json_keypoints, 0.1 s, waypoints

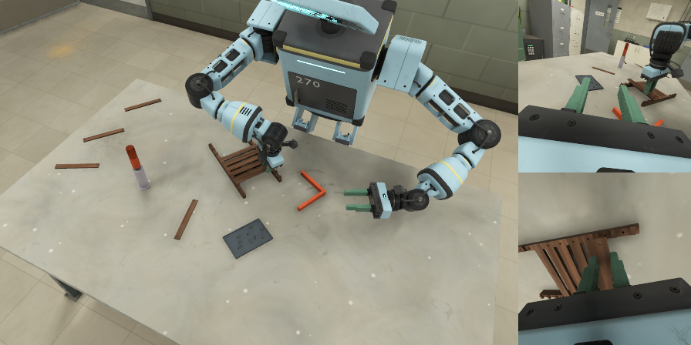R 369 -96 56, -13 -18 -98, 55 80 -22, 20. L 472 238 166, 42 -91 0, -91 -42 0, 46. Base. Camera 1219 277 1118, -58 -28 -76, -43 90 0
{"right": {"points": [384.4, -74.5, 172.8, 357.7, -111.9, 60.2, 379.7, -80.0, 51.4]}, "left": {"points": [421.6, 346.8, 165.9, 442.6, 224.2, 165.7, 502.2, 252.0, 165.9]}, "base": [0.0, 0.0, 0.000]}

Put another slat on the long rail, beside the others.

{"right": {"points": [383.5, -72.7, 166.8, 362.3, -102.2, 52.0, 373.4, -86.1, 47.6]}, "left": {"points": [420.6, 345.8, 166.7, 442.0, 223.2, 165.2, 501.6, 251.3, 165.4]}, "base": [-0.2, -0.1, 0.000]}
